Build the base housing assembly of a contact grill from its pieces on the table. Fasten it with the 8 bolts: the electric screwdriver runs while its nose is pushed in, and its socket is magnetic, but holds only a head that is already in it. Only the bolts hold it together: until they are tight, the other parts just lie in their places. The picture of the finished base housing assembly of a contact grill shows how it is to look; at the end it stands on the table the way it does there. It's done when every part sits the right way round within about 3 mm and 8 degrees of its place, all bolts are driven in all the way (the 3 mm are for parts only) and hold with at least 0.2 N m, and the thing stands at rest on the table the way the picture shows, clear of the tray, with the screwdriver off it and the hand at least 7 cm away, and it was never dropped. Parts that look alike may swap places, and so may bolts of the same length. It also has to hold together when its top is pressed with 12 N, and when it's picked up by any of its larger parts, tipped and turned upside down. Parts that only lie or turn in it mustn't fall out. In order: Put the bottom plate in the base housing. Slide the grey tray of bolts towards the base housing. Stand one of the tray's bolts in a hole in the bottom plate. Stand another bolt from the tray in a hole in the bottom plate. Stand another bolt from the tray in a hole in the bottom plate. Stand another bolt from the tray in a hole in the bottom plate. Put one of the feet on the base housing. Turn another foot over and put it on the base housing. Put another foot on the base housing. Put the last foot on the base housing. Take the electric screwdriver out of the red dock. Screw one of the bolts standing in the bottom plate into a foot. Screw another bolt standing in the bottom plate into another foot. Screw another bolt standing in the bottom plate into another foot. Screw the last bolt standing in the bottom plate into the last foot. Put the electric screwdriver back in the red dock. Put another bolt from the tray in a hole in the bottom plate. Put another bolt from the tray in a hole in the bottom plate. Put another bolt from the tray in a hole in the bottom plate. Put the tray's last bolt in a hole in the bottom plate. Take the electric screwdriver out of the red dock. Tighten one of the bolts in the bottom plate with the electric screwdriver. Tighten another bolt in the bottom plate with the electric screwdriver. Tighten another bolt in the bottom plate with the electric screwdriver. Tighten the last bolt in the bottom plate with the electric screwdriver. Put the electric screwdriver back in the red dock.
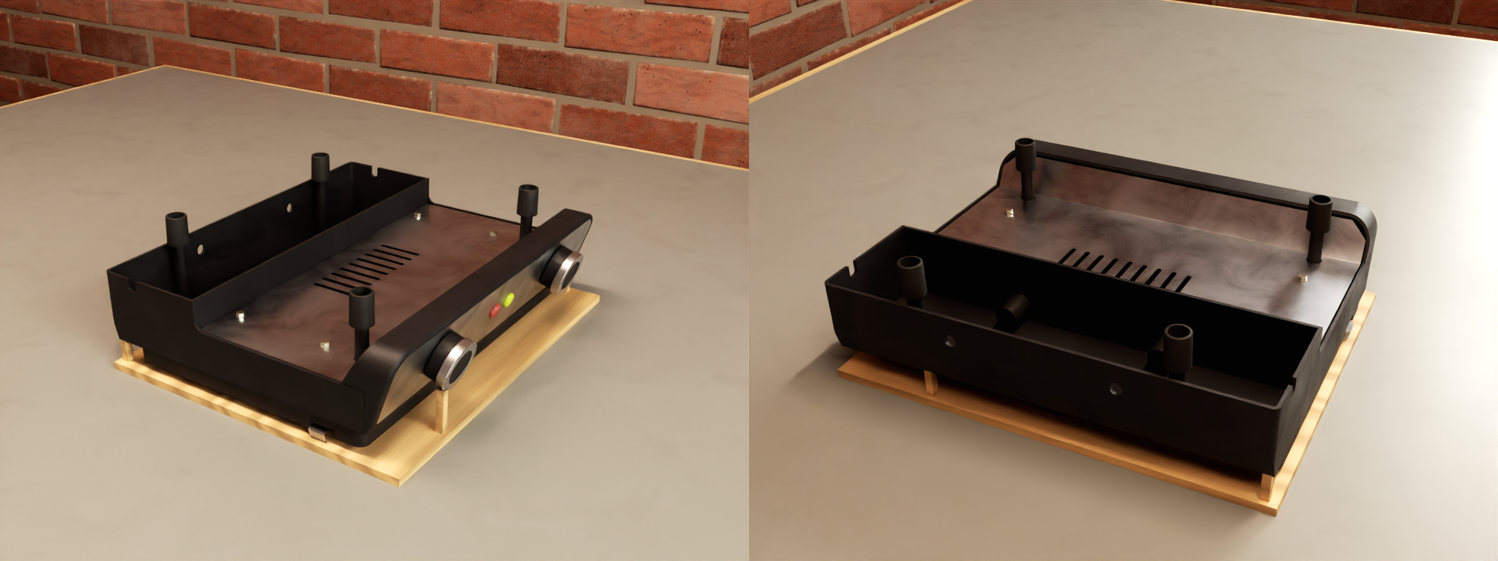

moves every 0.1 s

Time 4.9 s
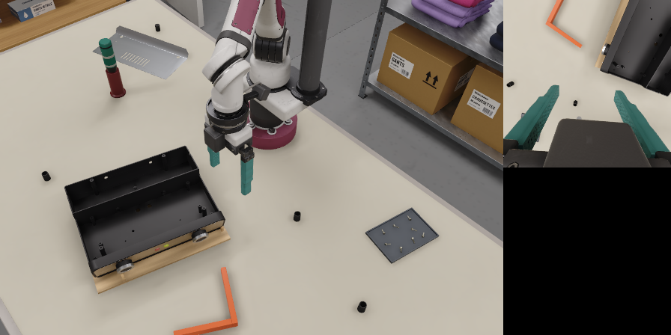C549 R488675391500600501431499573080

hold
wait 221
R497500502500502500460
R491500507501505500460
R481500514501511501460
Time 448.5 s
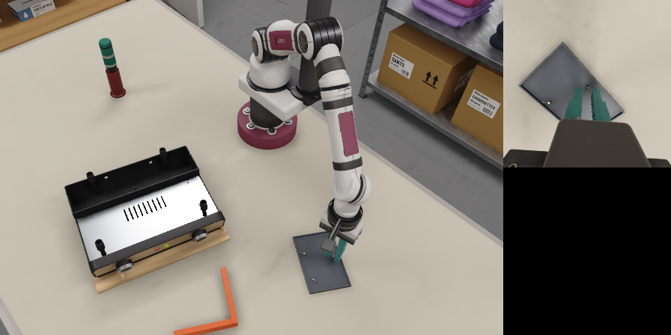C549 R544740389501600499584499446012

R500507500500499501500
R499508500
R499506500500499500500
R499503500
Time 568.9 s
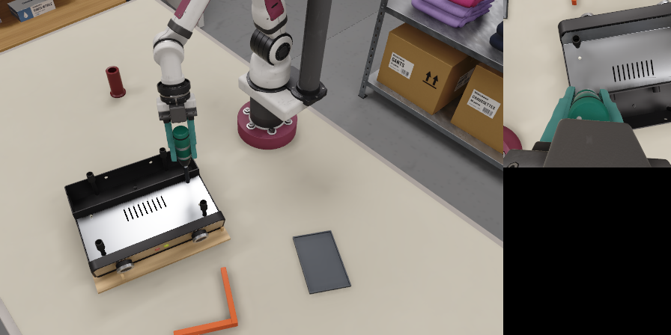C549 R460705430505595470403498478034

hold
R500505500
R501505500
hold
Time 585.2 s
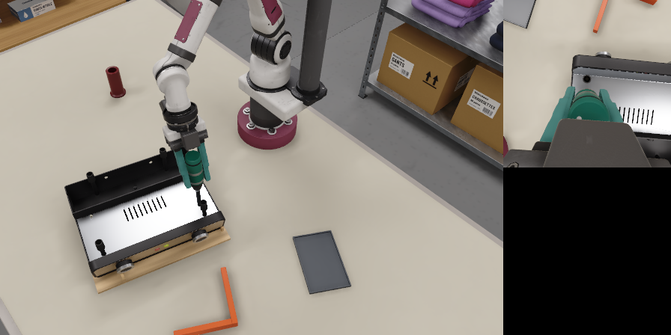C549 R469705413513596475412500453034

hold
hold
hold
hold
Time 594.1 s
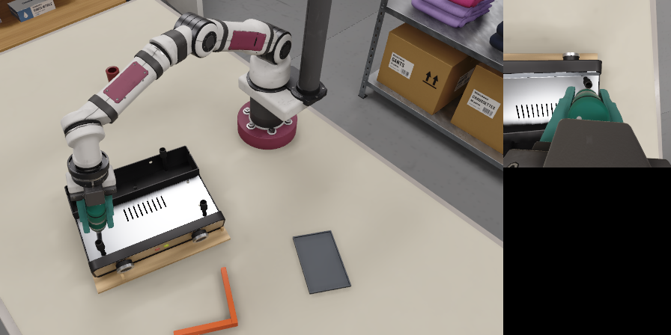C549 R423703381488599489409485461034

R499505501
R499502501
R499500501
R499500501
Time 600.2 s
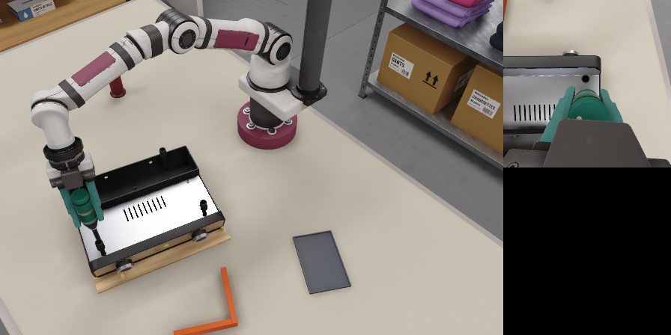C549 R416705387509596472407498463034

R500507500
hold
hold
hold
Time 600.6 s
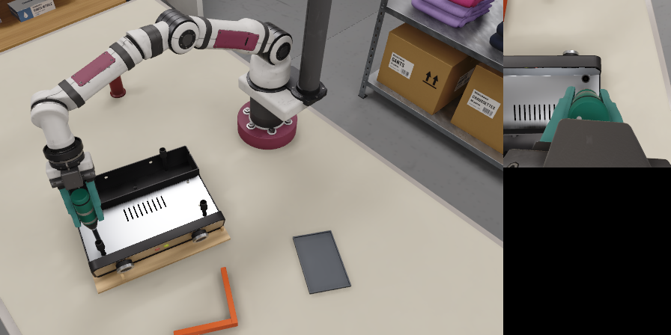C549 R416705387509596472407498462034

hold
hold
hold
hold
hold
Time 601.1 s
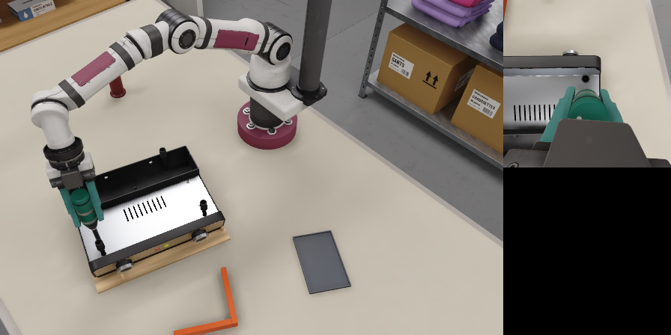C549 R416705387509596472407498463034

hold
hold
hold
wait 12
R499502500502500502500
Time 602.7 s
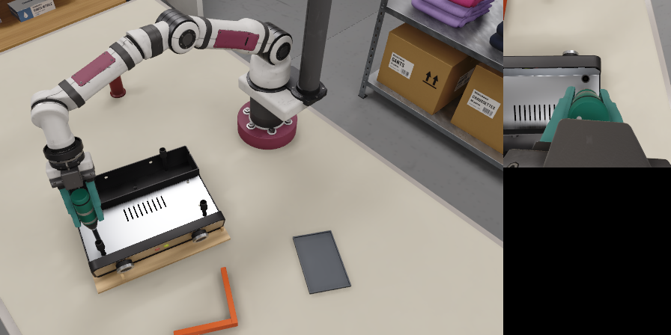C549 R416705387509596472407498463034

R498493501504500504500
R497483507507500508500
R495474516510500513500
R497475522511499514500
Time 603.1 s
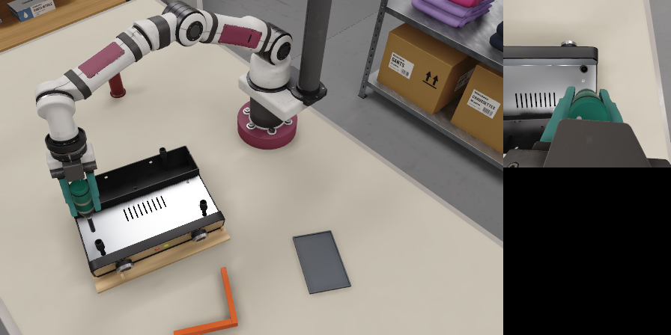C549 R415698390497598481408490462034

R497485527510500511500
R498499524507500507500
R500509515504500504500
R501510506
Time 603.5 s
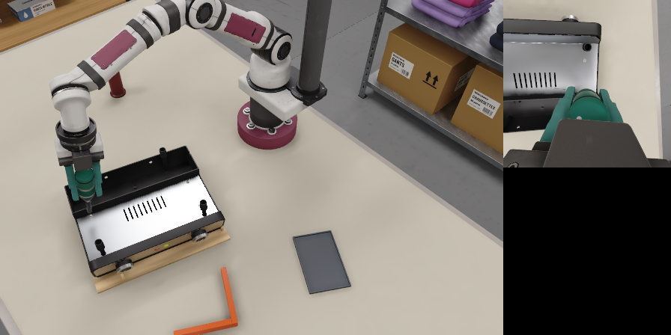C549 R415699398488599489409485461034

R501505502
hold
R500499500
hold
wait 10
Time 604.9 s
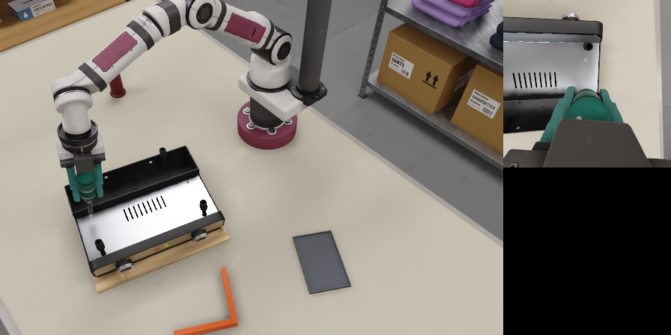C549 R415699398488599490409485461034

R500501500
R499505501
R498509502
R498509502
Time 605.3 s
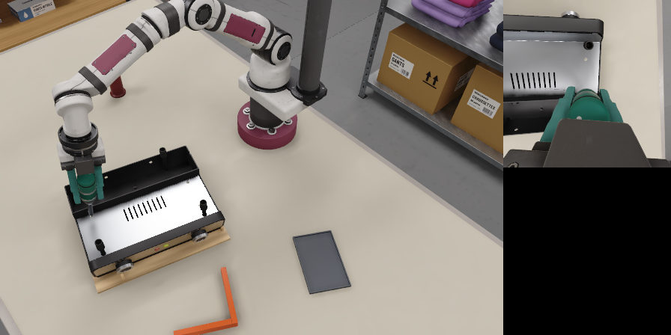C549 R414702399488599490409485461034

R499507502
R499505501
R499503501
R499501501
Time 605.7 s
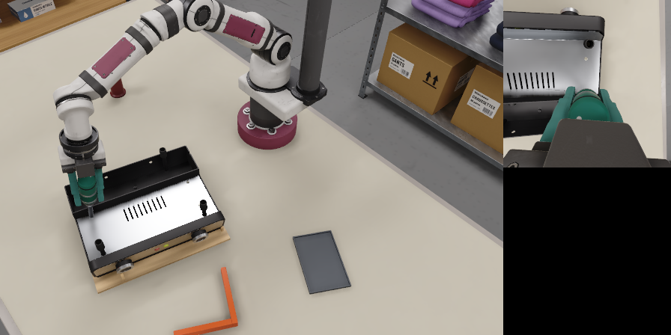C549 R414704399488599490409484461034

hold
R499500500
R498499501499500498500
R495498503495500494500
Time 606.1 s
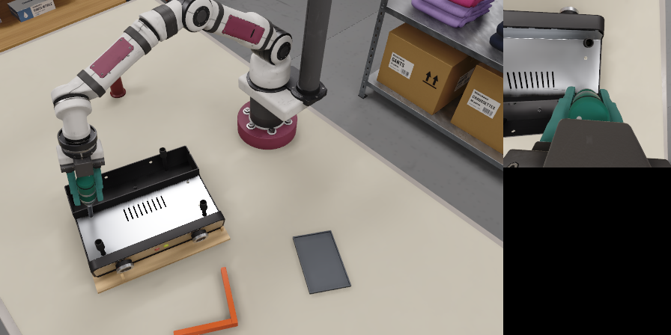C549 R413704399490599489409486461034

R492497506492500491500
R490496507491500490500
R490497507492500490500
R491497507493500491500
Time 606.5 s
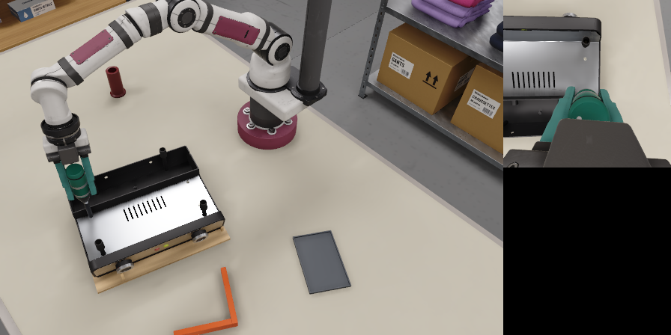C549 R409703403505597477408495462034

R493498506494500493500
R496500503496500496500
hold
hold
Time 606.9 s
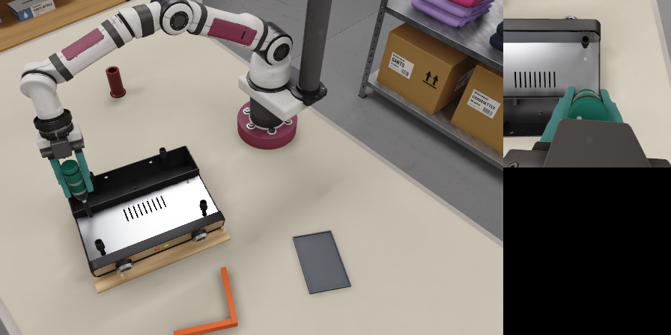C549 R407703404510596472408498462034

R500500500
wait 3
R500501500
R500503500
R500505500
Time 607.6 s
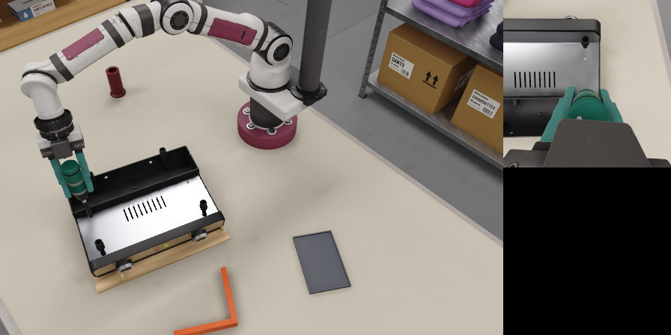C549 R408703404509596472408498462034

R500505500
R500505500
R500505500
R500505500
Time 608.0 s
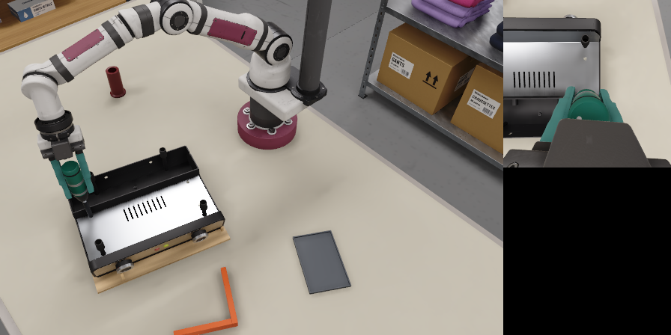C549 R407704404509596472408498462034

R500505500
R500506500
hold
hold
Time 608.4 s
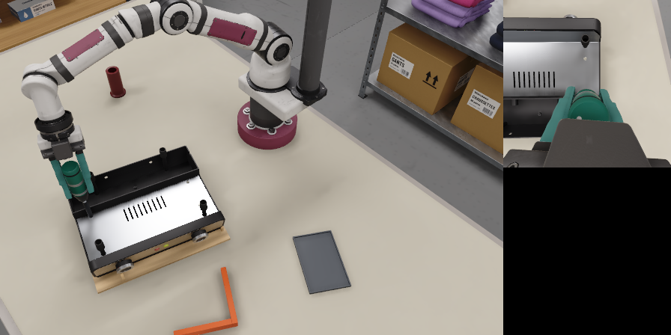C549 R407704404509596472408498462034

hold
R500507500
hold
R500506500
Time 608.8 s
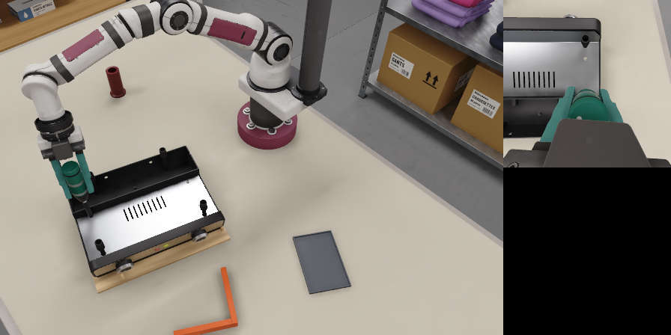C549 R407704404509596472408498462034

hold
hold
hold
hold
